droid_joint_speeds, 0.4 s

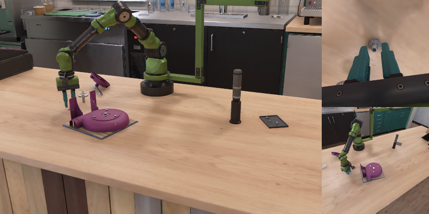R joints 7 44 -37 96 17 60 61, 376 -255 28, 0 0 -100, 70 -71 0, 24. Camera 1647 825 614, -84 -41 -36, -43 90 -2

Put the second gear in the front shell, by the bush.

[0.00, 0.00, 0.00, 0.01, 0.00, -0.01, 0.00, 0.81]
